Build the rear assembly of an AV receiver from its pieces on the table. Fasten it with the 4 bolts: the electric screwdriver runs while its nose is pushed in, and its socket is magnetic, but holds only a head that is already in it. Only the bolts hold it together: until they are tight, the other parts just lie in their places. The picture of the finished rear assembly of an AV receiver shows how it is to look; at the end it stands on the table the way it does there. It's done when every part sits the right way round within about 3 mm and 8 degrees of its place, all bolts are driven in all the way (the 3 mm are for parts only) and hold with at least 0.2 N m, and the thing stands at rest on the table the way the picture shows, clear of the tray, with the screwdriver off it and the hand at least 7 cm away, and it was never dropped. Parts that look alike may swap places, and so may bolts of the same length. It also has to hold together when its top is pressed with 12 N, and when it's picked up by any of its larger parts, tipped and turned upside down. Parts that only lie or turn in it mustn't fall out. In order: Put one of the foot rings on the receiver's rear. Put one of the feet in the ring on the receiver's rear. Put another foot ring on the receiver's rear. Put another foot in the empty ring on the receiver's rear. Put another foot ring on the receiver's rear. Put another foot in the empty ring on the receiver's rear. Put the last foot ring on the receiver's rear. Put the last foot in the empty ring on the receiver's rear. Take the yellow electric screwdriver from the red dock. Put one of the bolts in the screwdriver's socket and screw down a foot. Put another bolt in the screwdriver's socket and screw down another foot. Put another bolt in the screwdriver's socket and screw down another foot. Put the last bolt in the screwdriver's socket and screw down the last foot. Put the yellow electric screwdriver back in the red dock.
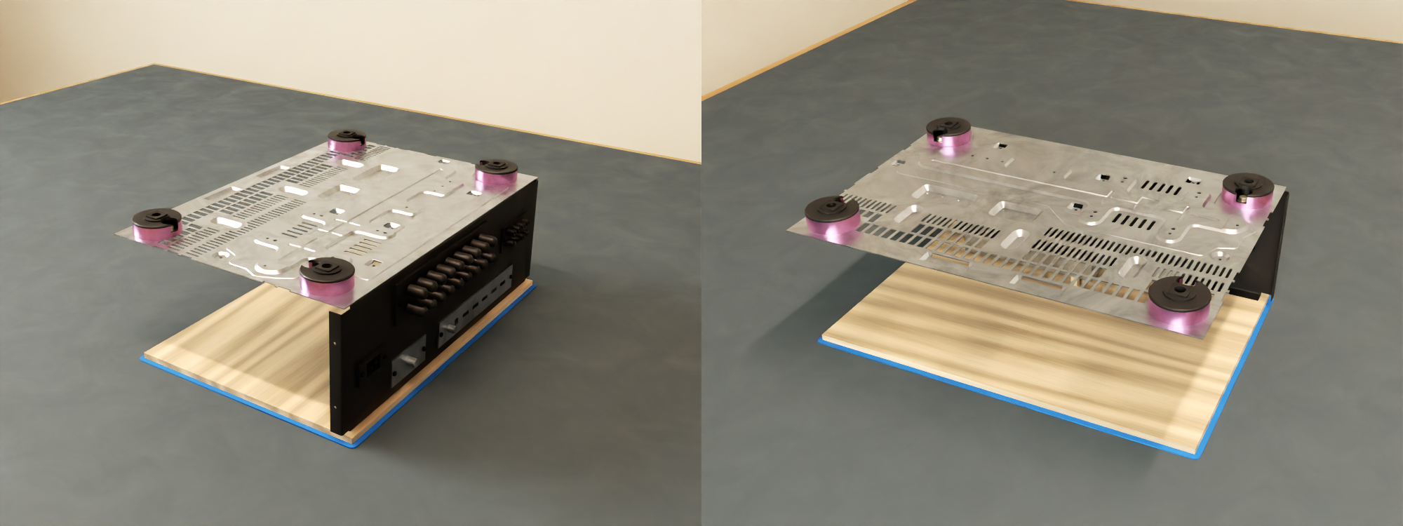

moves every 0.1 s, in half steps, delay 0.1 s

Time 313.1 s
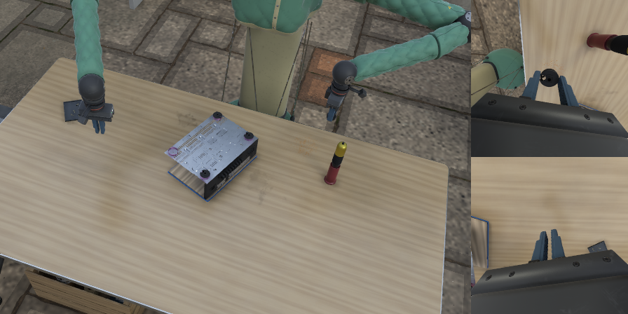C552 R397853552499600500401499515009e385760673 L615849579501600499452499413036e730768622

R422498552500558500500e484504537 L390474502502536501500
R426512558500558500500 L395486499500534500500e402476400
R435512556499556502500 L399492498499534502500
R447524565499558502500 L400494496499534502500
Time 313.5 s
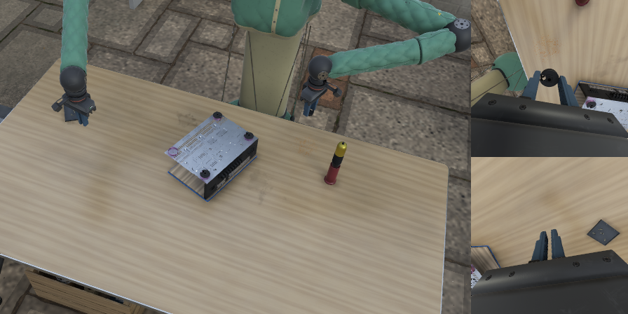C552 R380855563500600501417499555009e380762685 L592845579501600500430500428036e713763602

R460536571500558500500 L401498495500532500500e394486419
R465544575500558500500e485516539 L398498490500532500500
R467546573500556500500 L401498488499532502500
R470546577500558500500 L400498490499534502500
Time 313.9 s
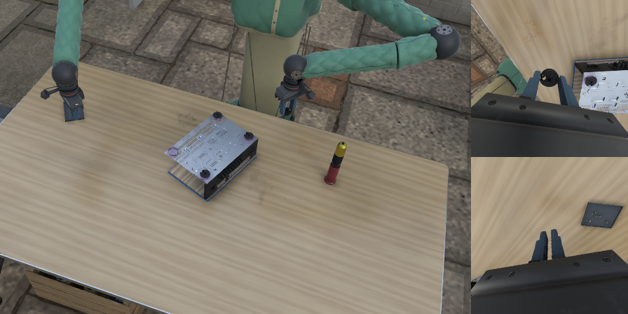C552 R370863578500600501448499585009e375764697 L569845578501600500415501448036e691758585

R472552577500558500500 L403504493500534500500
R474546573500558500500 L400500490500534500500
R472544571500558500500 L401500486499534502500e390504455
R474544572500556500500 L403502483499534502500
